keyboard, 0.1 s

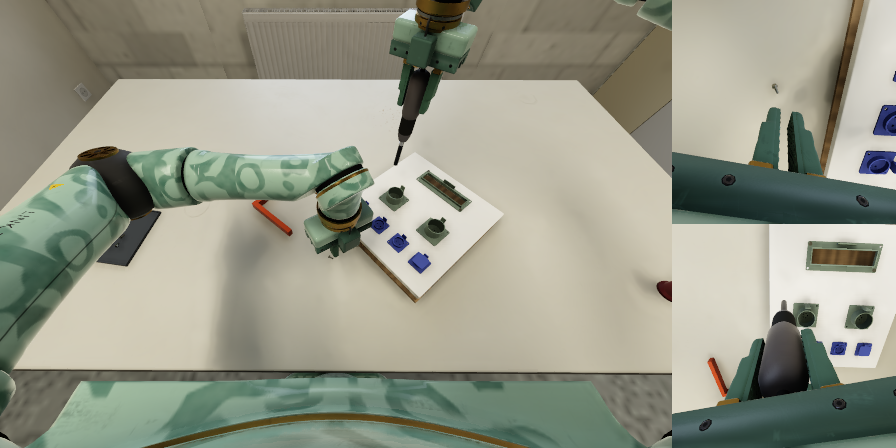R 145 265 433, 0 100 0, 82 0 -58, 34. L 5 452 222, 0 100 0, 87 0 49, 9. Base. Head 0 58. Camera 511, 0 85 53, 100 0 0

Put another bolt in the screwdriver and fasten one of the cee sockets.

R> x34 L> a1 f2 s1 q8
